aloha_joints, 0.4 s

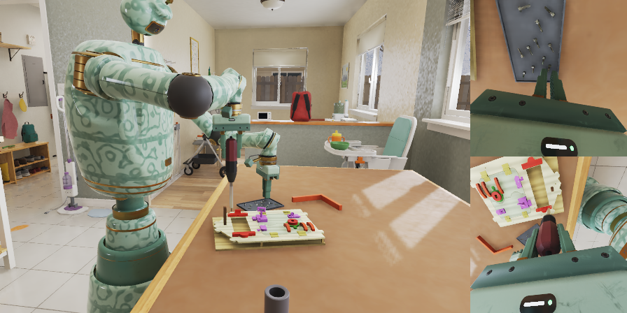R joints 86 29 -82 118 123 -119 24, 386 -80 227, 1 0 -100, -97 -26 -1, 34. L joints 45 18 -50 82 80 -119 110, 487 133 30, -1 0 -100, -44 90 0, 8. Torso joints 337. Base. Camera 536 -992 410, -15 97 -20, 99 15 0
[0.784, 0.314, -0.868, 1.438, 1.395, -2.082, 1.917, 0.08, 1.494, 0.501, -1.430, 2.061, 2.142, -2.084, 0.413, 0.31, 0.337, 0.000, 0.000, 0.000]

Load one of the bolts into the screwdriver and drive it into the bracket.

[0.781, 0.312, -0.869, 1.435, 1.382, -2.070, 1.908, 0.08, 1.497, 0.501, -1.430, 2.062, 2.145, -2.084, 0.414, 0.22, 0.337, 0.000, 0.000, 0.000]
